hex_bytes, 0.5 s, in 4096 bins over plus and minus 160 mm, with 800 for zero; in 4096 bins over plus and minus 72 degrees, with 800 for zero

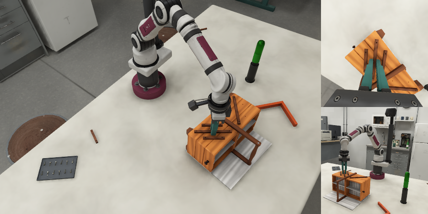R 145 756 495, 0 100 1, 3 -1 100, 9. Camera 921, -5 78 63, 100 6 0

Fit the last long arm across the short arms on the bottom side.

8067F87ED800800800B3F
